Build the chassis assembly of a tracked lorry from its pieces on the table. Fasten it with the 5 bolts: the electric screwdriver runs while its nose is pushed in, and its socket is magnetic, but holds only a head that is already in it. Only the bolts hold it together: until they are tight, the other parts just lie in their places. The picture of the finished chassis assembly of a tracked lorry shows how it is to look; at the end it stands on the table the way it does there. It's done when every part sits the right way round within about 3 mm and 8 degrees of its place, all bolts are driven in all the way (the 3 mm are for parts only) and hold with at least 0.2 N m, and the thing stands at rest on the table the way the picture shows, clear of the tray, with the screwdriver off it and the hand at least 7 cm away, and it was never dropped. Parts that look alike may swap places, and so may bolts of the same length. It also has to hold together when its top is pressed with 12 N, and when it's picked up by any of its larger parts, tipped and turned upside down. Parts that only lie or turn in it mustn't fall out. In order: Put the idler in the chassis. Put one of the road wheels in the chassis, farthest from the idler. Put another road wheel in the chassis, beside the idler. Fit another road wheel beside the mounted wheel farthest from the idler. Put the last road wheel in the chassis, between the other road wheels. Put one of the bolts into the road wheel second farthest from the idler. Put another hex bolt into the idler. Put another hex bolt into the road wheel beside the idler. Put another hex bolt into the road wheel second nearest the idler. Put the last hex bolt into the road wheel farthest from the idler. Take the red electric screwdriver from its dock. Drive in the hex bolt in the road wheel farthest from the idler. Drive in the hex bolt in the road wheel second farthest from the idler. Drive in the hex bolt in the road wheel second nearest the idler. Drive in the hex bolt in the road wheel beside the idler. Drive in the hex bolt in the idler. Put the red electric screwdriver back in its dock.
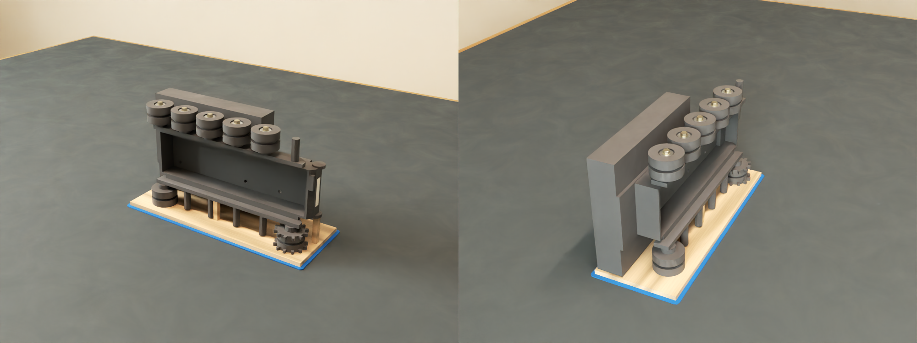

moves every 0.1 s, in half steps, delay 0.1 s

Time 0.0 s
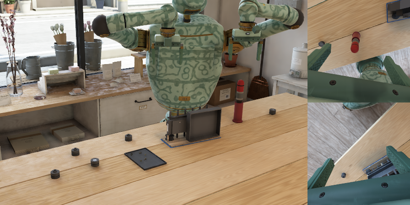C519 R519604686500600500600500502110e448561677 L602594667500600500400500498110e662553704

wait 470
R500496503 L500496503
R500484503e498478510 L500482503
R500466503e497456520 L499466504
R499452504497500500500e496442524 L500452506497500500500e493434524
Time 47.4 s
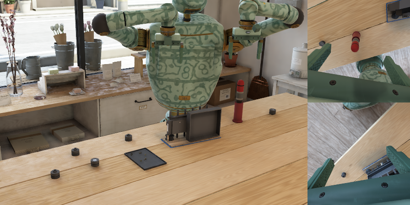C519 R519602686500600500600500502110e448559678 L602591667500600500400500498110e662552705

R499446504e495436527 L501446504e491422528
R500440503e495432527 L500440503e491424520
R500442500e498434524 L500442500e493430513
R500450497e497440520 L500448497e494436508
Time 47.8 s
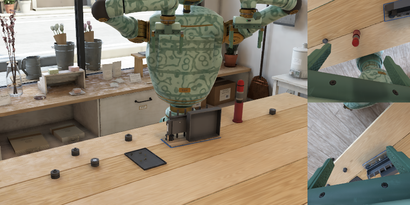C519 R518589687500600499600500502110e447545684 L602579668500600499400500498110e660537710

R501460499e498452513 L499460499500500500500e496446504
R500474500e499468507 L499476499e499462501
R499490499501500499500
L501498499501500501500
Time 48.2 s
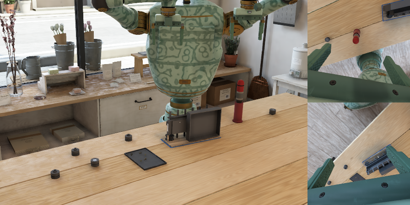C519 R518582687500600500600500502110e447535688 L601572668500600499400500498110e658526712

hold
hold
hold
hold
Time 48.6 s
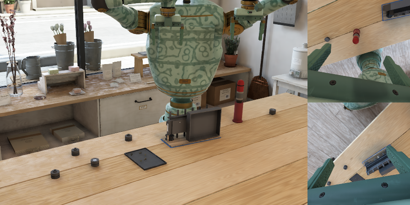C519 R518582686500600500600500502110e446535688 L602572667500600500400500498110e658526712

B500498502
B502491509
B506481520
R496500499500500500500 B509470532
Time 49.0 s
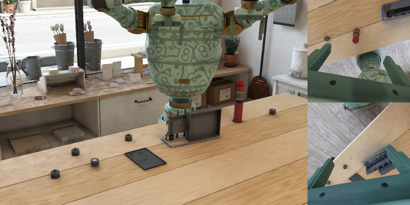C519 R518582685500600500600500504110e446535686 L602572668500600500400500496110e657526713

B511461542
B514453550
B517446557
B519441562
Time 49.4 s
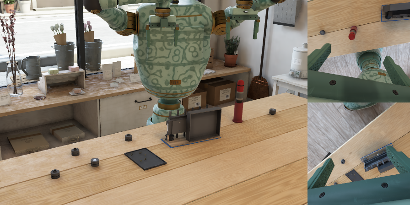C519 R511582676500600500598500517110e441535670 L596572671500600500401500483110e647526721

B520438565
B520437567
B520439566
B519441563
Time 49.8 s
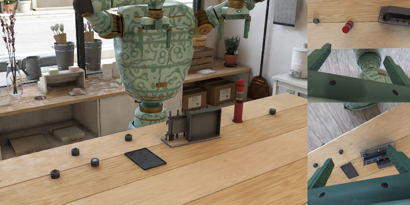C519 R504582661500600500593500537110e436535642 L588572673500600500407500464110e629526733

B517445558
L500500500 B515452551
B513460542
B509469532
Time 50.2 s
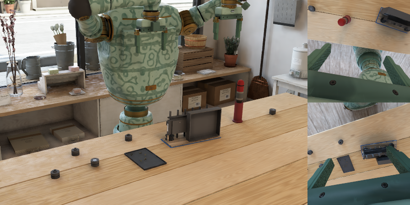C519 R500582648500600500586500552110e437535616 L582572673500600500414500449110e611526739

B505480521
R500498506 B503490510
hold
hold
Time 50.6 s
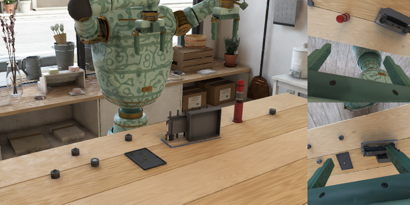C519 R500582644500600500583500556110e439535606 L580572673500600500417500444110e603526741

hold
hold
hold
hold
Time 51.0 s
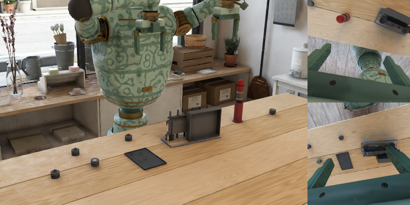C519 R500582644500600500583500556110e439535606 L580572673500600500417500444110e603526741

hold
hold
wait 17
R500500503
R497502508506502500500
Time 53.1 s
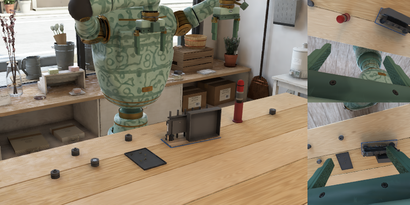C519 R500582644500600500583500556110e439535606 L580572673500600500417500444110e603526741

R496504518514504500500
R494506528523508500500e493518493
R491506537530510502500
R490502547537514503500e486530489
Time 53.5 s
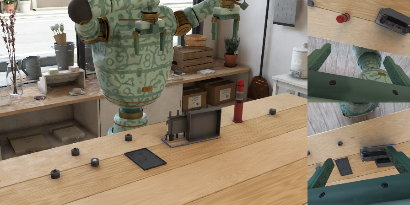C519 R499583647500600509585495553110e438538605 L580572673500600500417500444110e603526741

R488498554544518505500
R488490559551520506500e482544487
R488482565558524510500
R488468568564530513500e475554488
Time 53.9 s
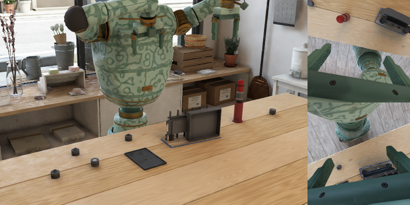C519 R497583659500592540591483538110e435546602 L580572673500600500417500444110e603526741

R491452565571534518500
R494436557576536523500e465560495
R500420545582538532500
R505412528584540538500
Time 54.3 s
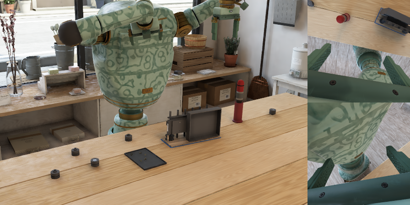C519 R495573672505561579599485506110e429558600 L580572673500600500417500444110e603526741

R513406504590540543500
R520402478594540550500
R526406452596536558500
R533416428600532562500e446556519
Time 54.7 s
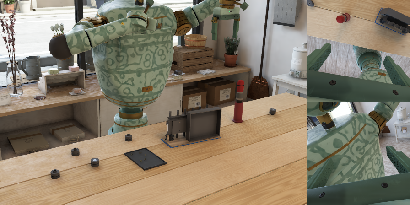C519 R498553674522505597594524477110e419570601 L580572673500600500417500444110e603526741

R538434404603530565500
R539458386601526566500e443546528
R538484376603520568500
R535512373604516566500e447532532
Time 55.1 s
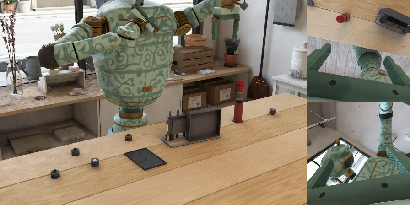C519 R506539654553457574565576498110e407580606 L580572673500600500417500444110e603526741

R530538376603512565500
R522562383600508562500e449516533
R514580397596506558500
R507592412593506555500
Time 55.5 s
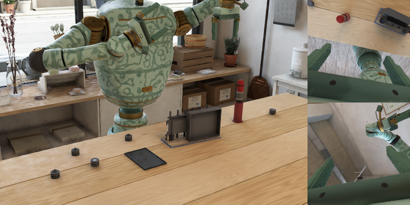C519 R512546627581451530526578556110e396585613 L580572673500600500417500444110e603526741

R499598431589506550500e462504529
R493600448584504546500
R489598463577502542500
R483588477569502536500e474494520
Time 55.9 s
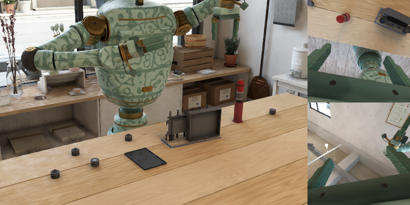C519 R513567612597475501507531595110e387585619 L580572673500600500417500444110e603526741

R482580487562502532500
R482568496552502527500
R482556501542502523500
R484544504535502519500
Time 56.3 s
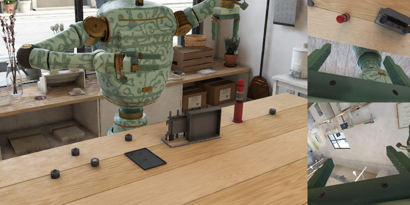C519 R509585608600500495505485599110e383583622 L580572673500600500417500444110e603526741

R489532506527500513500e493498507
R493520504515500507500
R497510503507500504500
hold
